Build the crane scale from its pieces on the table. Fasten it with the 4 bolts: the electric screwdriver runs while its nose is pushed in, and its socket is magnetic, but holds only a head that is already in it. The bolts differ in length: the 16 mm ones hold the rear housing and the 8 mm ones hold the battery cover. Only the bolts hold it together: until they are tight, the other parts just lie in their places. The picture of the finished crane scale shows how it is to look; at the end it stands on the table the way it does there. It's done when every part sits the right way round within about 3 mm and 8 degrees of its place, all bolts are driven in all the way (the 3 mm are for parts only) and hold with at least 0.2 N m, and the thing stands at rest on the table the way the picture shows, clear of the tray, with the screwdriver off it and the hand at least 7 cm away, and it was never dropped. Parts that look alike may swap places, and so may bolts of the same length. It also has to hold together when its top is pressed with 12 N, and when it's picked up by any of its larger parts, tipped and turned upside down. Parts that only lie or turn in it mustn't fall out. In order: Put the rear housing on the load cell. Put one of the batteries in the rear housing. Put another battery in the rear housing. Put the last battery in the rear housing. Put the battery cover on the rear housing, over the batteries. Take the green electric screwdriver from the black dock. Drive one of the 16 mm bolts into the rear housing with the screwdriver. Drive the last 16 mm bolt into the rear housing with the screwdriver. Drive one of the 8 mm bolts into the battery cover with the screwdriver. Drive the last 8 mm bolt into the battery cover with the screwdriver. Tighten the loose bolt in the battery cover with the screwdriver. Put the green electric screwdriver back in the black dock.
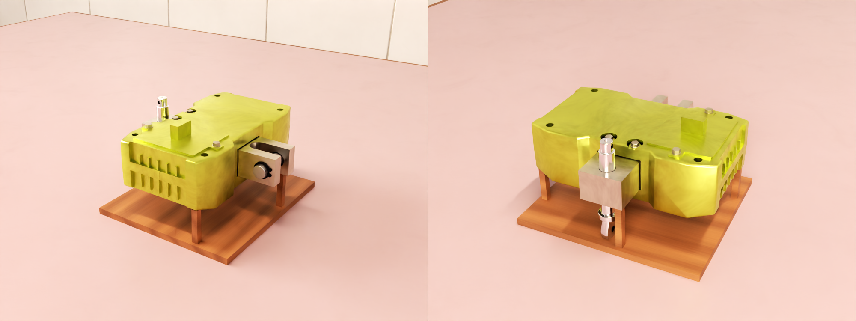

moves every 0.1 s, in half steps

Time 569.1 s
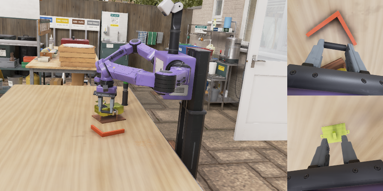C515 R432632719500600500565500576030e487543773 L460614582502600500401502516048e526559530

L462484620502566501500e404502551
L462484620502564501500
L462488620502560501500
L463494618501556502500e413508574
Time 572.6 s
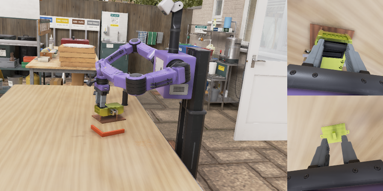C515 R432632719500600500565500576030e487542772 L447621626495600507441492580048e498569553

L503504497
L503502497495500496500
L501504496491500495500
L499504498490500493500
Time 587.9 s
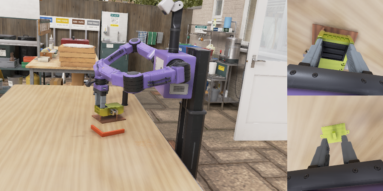C515 R432632719500600500565500576030e487541772 L447622626502600499441502580055e495568557

R500514500 L502476499500490500500
R499524498 L506458493499476502500
R499530498 L515446486499454502500e510458482
R499532498e488508492 L524442476500438500504
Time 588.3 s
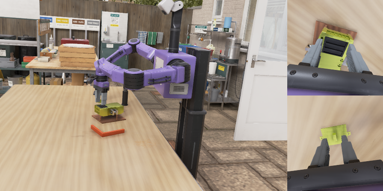C515 R432635719501600500565499576030e485542771 L448616625501600499430501572055e495563555

R501530498 L531446472501428498500
R501528498 L534454469501424498500
R498524499 L534456469501424498500
R500520500500500500497 L537462467501424498500e533454468
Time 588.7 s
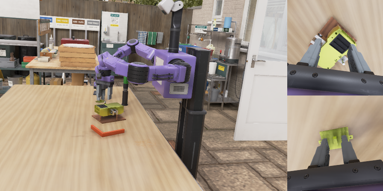C515 R432640719501600500565499576030e483543770 L453607620501600500406501533059e500554549

R500512500 L535464467498424499500
R500504500500500500497 L536468469498422499500
L534468469501422498500e537464474
R500500500499500502497 L534468469501422498500
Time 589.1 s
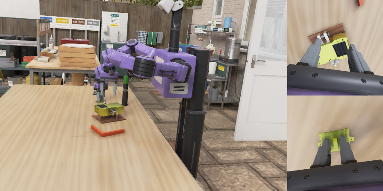C515 R432642719501600500565499576024e483543769 L459601615500600501401500485059e507546544

L535470467501424498500
R500500500500500500497 L537470467500424500500e543468475
L539472468501424498500
R500500500500500500497 L537472467501424498500
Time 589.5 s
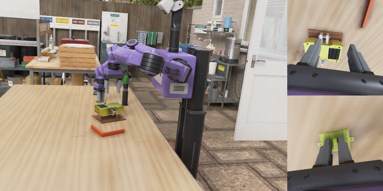C515 R432642719501600500565500576018e483543770 L465596608500600501419501441059e515541539

L539474466501424498500e550478479
R500498500500500500497 L540474464498424499500
L543476461498424499500
R501498498500500500497 L543480461499426498500
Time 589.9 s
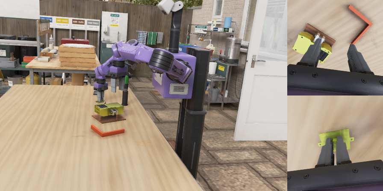C515 R432642719501600500565500576012e483544770 L472591602499600501456501410059e525537535

L543492461501434498500e556504475
R500502500500500500497 L535504467501446498500
L524516476500460500500
L512520487498472499500
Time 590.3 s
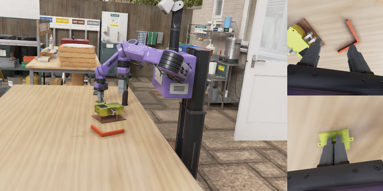C515 R432642719500600500565500576007e483544770 L479591595499600502491501400059e534538530

L504514495498484499500
hold
hold
L500500500
hold
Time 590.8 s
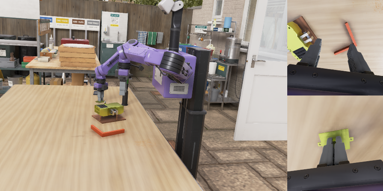C515 R432642719500600500565500576007e483544770 L480593594499600501498501400059e534539530

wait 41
R500498500
R500478500500504500500
R501454496500510500500
R504426478500522500500e514472502
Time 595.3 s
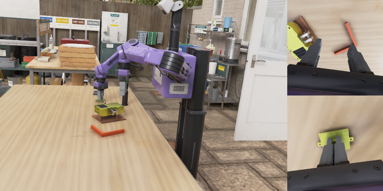C515 R432639719500600500566500575007e484542770 L479593594499600501498501400059e534539530

R509410457500536500500
R513412429500548500500
R517426407500558500500e478440449
R520446391501562498500
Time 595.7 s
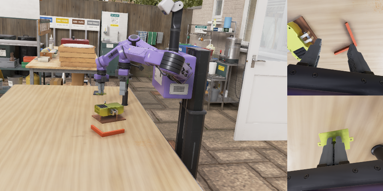C515 R434624708500600500584500554007e484533766 L479593594499600501498501400059e534539530

R522460385501566498500
R523472382501568498500e464444404
R524476378500572500500
R525478376498572499500
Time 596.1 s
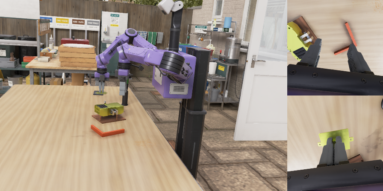C515 R439617687500600501599499515007e477523749 L479593594499600501498501400059e534539530

R525478376498574499500e481456388
R523478375498572499500
R523478375500572500500
R521480375499570502500e504474382
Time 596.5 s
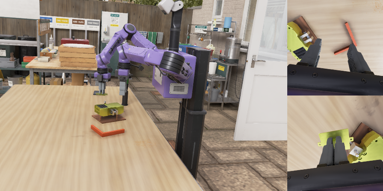C515 R443614664501600501595499469007e475515728 L479593594499600501498500400059e534539530

R521482375498568501500
R522486377498564501500
R523492380498560499500
R522504392498550499500
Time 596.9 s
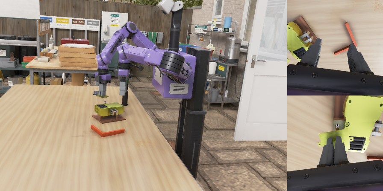C515 R448611642500600501575500434007e477512707 L479593594499600501498500400059e534539530

R517516407498542499500
R511528436498530501500
R505532462498520501500
R502524486e496516486
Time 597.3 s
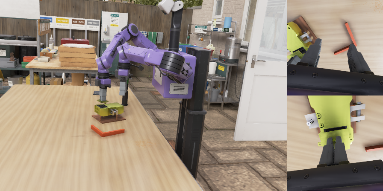C515 R450615628500600500559500419007e479516693 L479593594499600501498501400059e534539530

R501510496500504500500
hold
R498498499
hold
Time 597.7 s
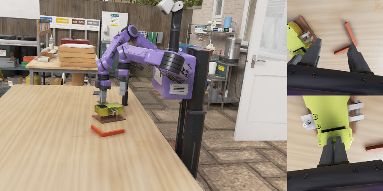C515 R451616627500600500557500418007e479517693 L479593594499600501498501400059e534539530

hold
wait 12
R500506500
R499510502
R499514502
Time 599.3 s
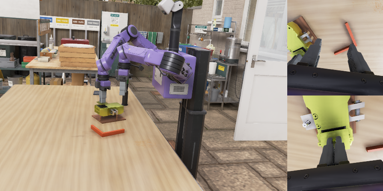C515 R450617627500600500557500418007e479517692 L479593594499600501498501400059e534539530

R500514500
R502514501
R502512501
R502512501
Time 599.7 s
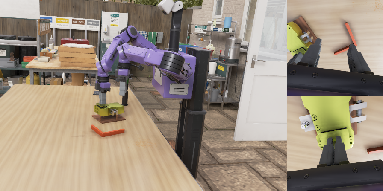C515 R450620628500600500557500418007e478518692 L479593594499600501498501400059e534539530

R500510500
R498508499
R498508501
R499508502
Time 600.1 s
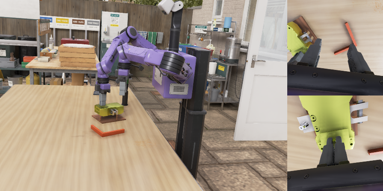C515 R450621628500600500557500418007e478519691 L479593594499600501498501400059e534539530

hold
R500504500
R500500500
hold
hold
